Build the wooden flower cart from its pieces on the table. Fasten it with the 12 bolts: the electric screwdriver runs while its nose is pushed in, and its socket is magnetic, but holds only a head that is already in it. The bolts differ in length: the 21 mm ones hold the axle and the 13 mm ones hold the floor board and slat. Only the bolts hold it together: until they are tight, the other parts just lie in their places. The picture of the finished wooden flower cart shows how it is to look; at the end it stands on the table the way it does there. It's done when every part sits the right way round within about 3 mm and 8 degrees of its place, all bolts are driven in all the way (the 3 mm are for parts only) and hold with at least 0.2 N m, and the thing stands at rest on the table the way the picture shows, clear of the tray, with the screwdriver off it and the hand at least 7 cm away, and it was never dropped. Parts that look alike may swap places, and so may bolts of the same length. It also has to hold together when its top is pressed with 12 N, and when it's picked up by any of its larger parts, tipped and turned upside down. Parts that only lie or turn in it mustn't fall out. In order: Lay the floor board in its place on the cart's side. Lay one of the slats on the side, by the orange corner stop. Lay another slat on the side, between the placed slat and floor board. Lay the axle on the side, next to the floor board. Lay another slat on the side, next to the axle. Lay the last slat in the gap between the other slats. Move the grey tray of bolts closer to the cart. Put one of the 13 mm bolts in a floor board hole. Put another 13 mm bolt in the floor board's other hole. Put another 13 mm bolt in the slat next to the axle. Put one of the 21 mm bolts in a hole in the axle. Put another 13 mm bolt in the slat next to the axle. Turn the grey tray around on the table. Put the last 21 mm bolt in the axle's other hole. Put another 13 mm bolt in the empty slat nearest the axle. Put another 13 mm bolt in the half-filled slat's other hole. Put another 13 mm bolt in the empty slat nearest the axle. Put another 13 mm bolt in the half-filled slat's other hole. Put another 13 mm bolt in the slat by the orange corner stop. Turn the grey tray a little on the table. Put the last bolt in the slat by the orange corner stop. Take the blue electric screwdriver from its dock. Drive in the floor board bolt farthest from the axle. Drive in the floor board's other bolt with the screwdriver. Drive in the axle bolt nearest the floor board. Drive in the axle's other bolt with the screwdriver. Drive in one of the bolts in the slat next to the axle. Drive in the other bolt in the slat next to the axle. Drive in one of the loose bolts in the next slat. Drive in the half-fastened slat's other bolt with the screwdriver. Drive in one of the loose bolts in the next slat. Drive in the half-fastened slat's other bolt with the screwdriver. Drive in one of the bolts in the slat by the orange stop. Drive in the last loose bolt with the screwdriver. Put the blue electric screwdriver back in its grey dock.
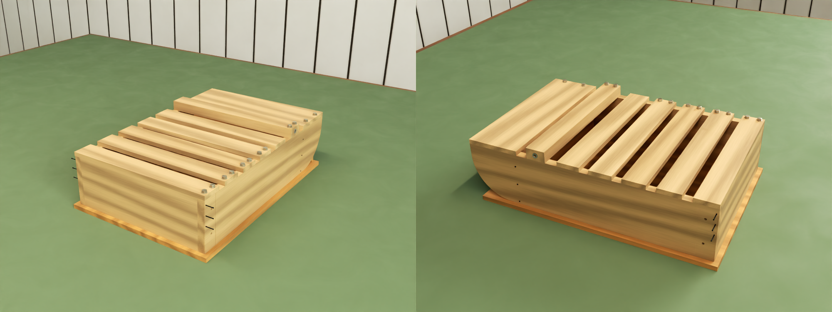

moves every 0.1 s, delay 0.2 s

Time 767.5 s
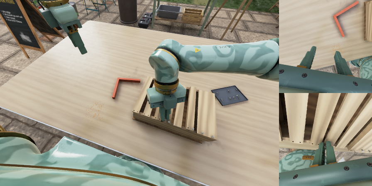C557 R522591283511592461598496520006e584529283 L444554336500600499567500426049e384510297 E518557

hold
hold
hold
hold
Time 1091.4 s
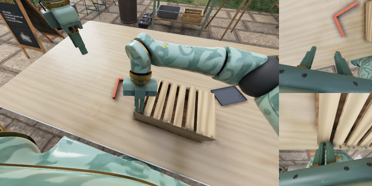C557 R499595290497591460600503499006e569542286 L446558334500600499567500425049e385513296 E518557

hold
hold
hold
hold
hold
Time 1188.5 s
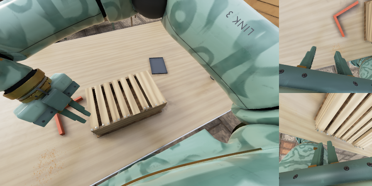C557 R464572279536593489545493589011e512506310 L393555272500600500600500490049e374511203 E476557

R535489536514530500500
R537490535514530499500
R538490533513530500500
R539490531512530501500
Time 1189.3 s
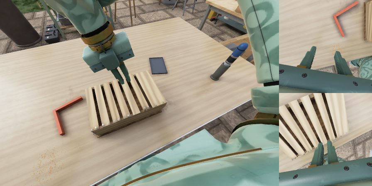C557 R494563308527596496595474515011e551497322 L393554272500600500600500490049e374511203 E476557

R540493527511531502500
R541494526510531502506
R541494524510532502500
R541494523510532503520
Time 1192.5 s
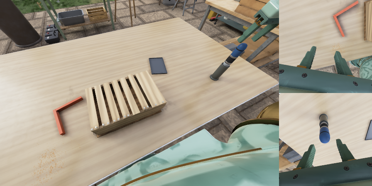C557 R612558355497598521401500483056e631540283 L393555272500600500600500490049e373511203 E476557

hold
hold
hold
hold
hold
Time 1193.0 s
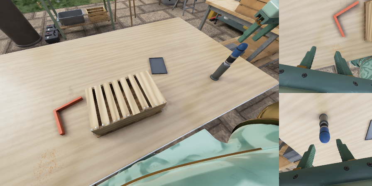C557 R612558355497598521401500483056e631540283 L393555272500600500600500490049e374511203 E476557

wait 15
R500501500
R500506500
R500513499
R501522499
R501528499
R500530499
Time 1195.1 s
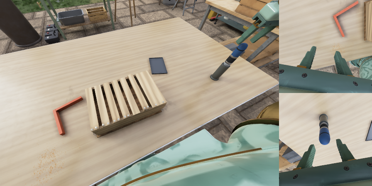C557 R612562355497598520401500483056e631542281 L393555272500600500600500490049e374511203 E476557

R500529500
R500524500
R500518499
R500511498
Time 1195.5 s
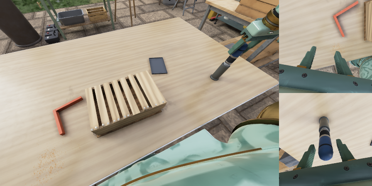C557 R612575355497598520401500483056e632546278 L393555272500600500600500490049e373511203 E476557

R500506499
hold
hold
R500499499500500500460
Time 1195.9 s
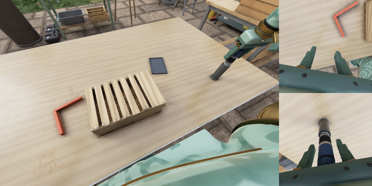C557 R612579355497598520401500483056e632547277 L393555272500600500600500490049e374511203 E476557

R500499499500500500460
R500499500500500500460
R500500500500500500490
R500500500500500500490
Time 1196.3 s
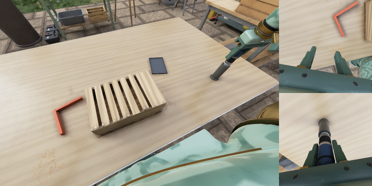C557 R612579355497598520401500483032e632547277 L393555272500600500600500490049e374511203 E476557

R501500500501500500490
hold
hold
hold
hold
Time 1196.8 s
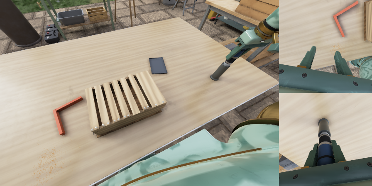C557 R612579355496598521401500483032e632547277 L393555272500600500600500490049e374511203 E476557

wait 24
R501499500 L502500500500501500500
R501496500 L505500502500502499500
R501492500 L509501504499505498500
R500486500 L513504505499507497500
R499479499 L518506506498510495500
R499472500 L521507507498512494500
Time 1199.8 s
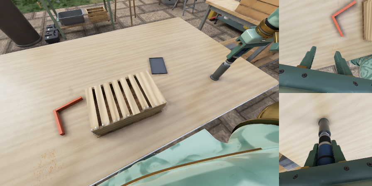C557 R612577355497598521401500483032e632546277 L395555273502600499599498485049e374510205 E476557

R499466500 L522507509499513493500
R499463499 L522507509499513493500
R498463498499499500500 L522507509499513493500
R498465498499497499500 L522506510499513493500
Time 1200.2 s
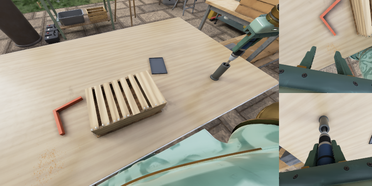C557 R612565355497598521401500483032e632541280 L404559277511599495594488468049e374510213 E476557

R494471496499494498500 L522506510499513492500
R489479493499491498500 L523506509500512492500
R485487490499487498500 L523507508501512493500
R483494488498484497500e501493498 L522506508501513493500
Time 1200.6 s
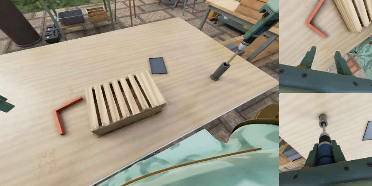C557 R610552353497598520403502477032e630536284 L414561281520598490584478451049e375511221 E476557

R481498486498482497500 L522506509501513492503
R480499485498481497500 L523508510501512492500
R480499486498481497500e500495499 L523510511501512492485
R480499488498481497500 L524508511501512491500
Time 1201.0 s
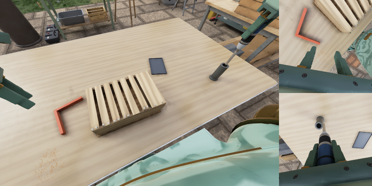C557 R602551348497599517411505454032e630535284 L424566286528595486570470435052e377514229 E476557

R481499487497482498500 L524506509502512491470
R481499486497482498500 L523507509503512492500
R480499487498481498500 L522506510503512492489
R480499486498481498500 L522505509502512491500
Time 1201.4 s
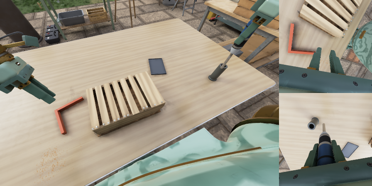C557 R591554341497599512427506432032e627535282 L431571289536591482553464423017e377519236 E476557

R480499486498481499500 L522504509503511491495
R479499487498481499500e496501508 L523504510503511491500
R479499488498482499500 L523505510504511491500
R480499488497482499500 L523506510504511490500
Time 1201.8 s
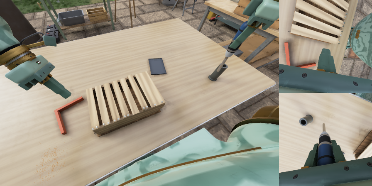C557 R582554335497600509450506414032e626534284 L441573294544587478534462414000e380523244 E476557

R480498486497481499500e495499510 L523505510504511490500
R481499486498481499500 L523506509504511491500e510510517
R480499487498481499500 L523507509504510491500
R480497487498481500500 L523505509505510490500
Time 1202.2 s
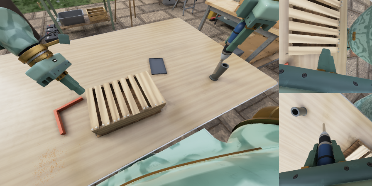C557 R576552332497600504477503403032e627532292 L454574300552582475513463408000e387527253 E476557

R480497486498482500500e493499512 L523505508505510490500
R480498485498482500500 L522505509505510490500e512512514
R480499486498481500500e492500513 L522506511505509490500
R481498486498481501500 L524505510506509490500e516512514
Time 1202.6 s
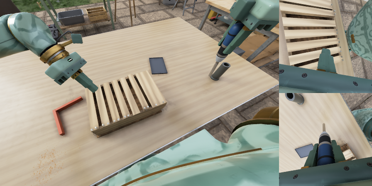C557 R568550326497600500504500400032e624529296 L464575303559576472494469405000e393531259 E476557

R481499487497482501500e490502515 L524507510506509490500
R480497487497481501500 L523504510506509490500e517512512
R479500487497481501500e486503518 L521509509505508490500
R479497487498482501500 L522504510507508489500e519510509
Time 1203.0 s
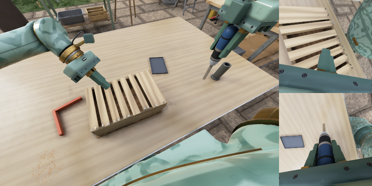C556 R560551322497600496531497405032e620529303 L474579311565569468475479405000e398538269 E476557

R480500487498482501500e485504518 L522509508506508490500
R481497487498481502500 L520505509507507491500e520509508
R481500486498481502500e484505517 L515511508505506492500
R480497486498482503500 L511507506504504494500
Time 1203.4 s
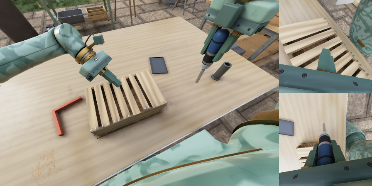C556 R551550316498600492556494418032e614528309 L484581315571561465461492408000e406543274 E476557

R480500486497482502500 L507513502502502497500
R480498488498481502500 L503511503
R481498486498481503500 L500511500
R481498485498482503500 L499510498500500500500
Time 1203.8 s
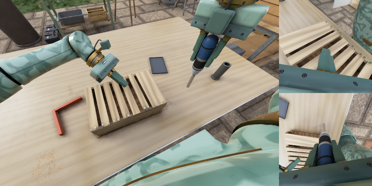C556 R542551312498599487577493437032e606529318 L487585318573558464456500410000e410547276 E476557

R481499486498482503500 L499509498
R481499486498481503500 L499507499
R481499486498482504500 L500505499
R482499487498483504500 L500503499
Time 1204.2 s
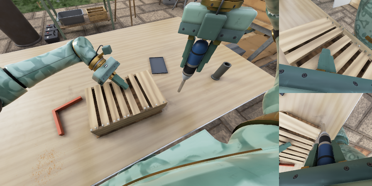C556 R533551306498599484592495461032e596530324 L487590318573558464456500410000e410549276 E476557

R484502490498485503500 L500502499
R488505492498489502500 L500502500
R493509494499493501500 L500503500
R497511497499496501500
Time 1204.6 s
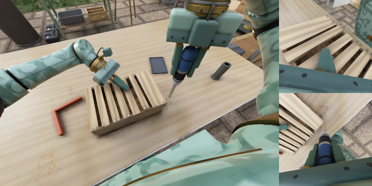C556 R526552301498598481599499485032e588531328 L487591318573558464456500410000e410549276 E476557

R499509499 L501504499
R499506500
hold
R500500499
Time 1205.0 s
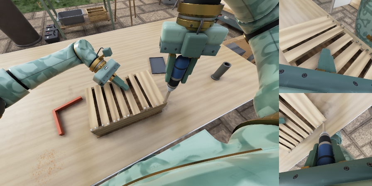C556 R525556300498598479599500490032e588534329 L487591318574557464456500410000e411550276 E476557

hold
hold
hold
hold
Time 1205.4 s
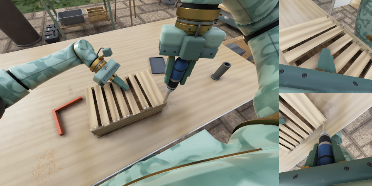C556 R524557299498598479599500489032e588535329 L487591318574557464456500410000e411550276 E476557

hold
hold
hold
hold
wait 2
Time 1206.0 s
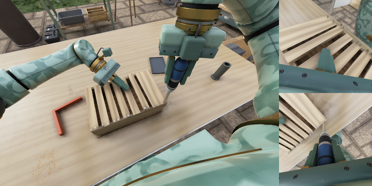C556 R524557299498598479599500489032e588535329 L487591318574557464456500410000e411550276 E476557

hold
hold
hold
hold
hold
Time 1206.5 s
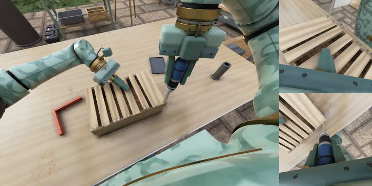C556 R524557299498598479599500489032e588535329 L487591318574557464456500410000e411550276 E476557

hold
hold
hold
hold
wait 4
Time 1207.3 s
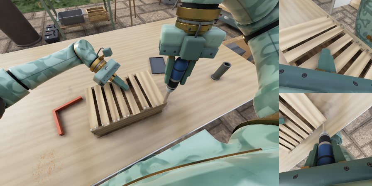C556 R524557299498598479599500489032e588535329 L487591318574557464456500410000e411550276 E476557

hold
hold
hold
hold
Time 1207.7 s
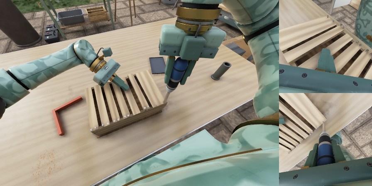C556 R524557299498598479599500489032e588535329 L487591318574557464456500410000e411550276 E476557

hold
hold
hold
hold
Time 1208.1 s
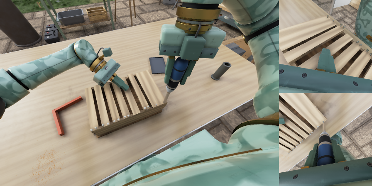C556 R524557299498598479599500489032e588535329 L487591318574557464456500410000e411550276 E476557

hold
hold
hold
hold
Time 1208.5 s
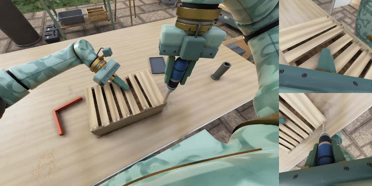C556 R524557299498598479599500489032e588535329 L487591318574557464456500410000e411550276 E476557

hold
hold
hold
hold
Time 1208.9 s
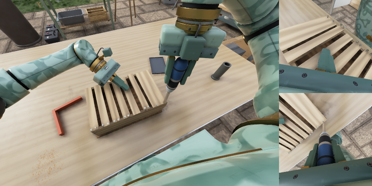C556 R524557299498598479599500489032e588535329 L487591318574557464456500410000e411550276 E476557

hold
hold
hold
hold
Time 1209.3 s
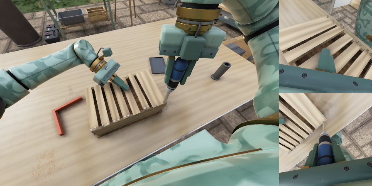C556 R524557299498598479599500489032e588535329 L487591318574557464456500410000e411550276 E476557

hold
hold
hold
hold
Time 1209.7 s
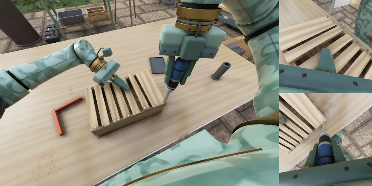C556 R524557299498598479599500489032e588535329 L487591318574557464456500410000e411550276 E476557

hold
hold
hold
hold
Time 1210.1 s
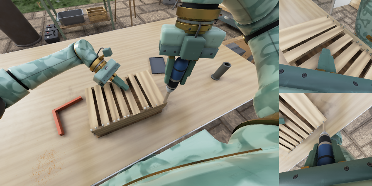C556 R524557299498598479599500489032e588535329 L487591318574557464456500410000e411550276 E476557

hold
hold
hold
hold
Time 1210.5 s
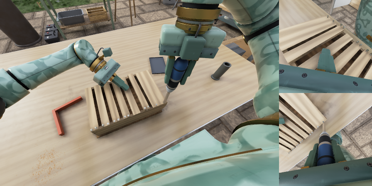C556 R524557299498598479599500489032e588535329 L487591318574557464456500410000e411550276 E476557

hold
hold
hold
hold
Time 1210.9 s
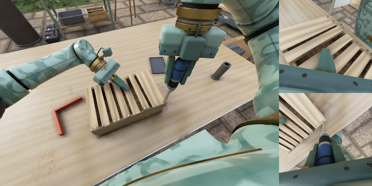C556 R524557299498598479599500489032e588535329 L487591318574557464456500410000e411550276 E476557

hold
hold
hold
hold
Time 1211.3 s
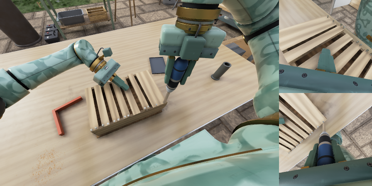C556 R524557299498598479599500489032e588535329 L487591318574557464456500410000e411550276 E476557

hold
hold
hold
hold
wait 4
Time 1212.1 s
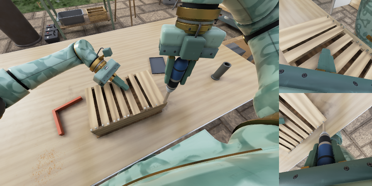C556 R524557299498598479599500489032e588535329 L487591318574557464456500410000e411550276 E476557

hold
hold
hold
hold
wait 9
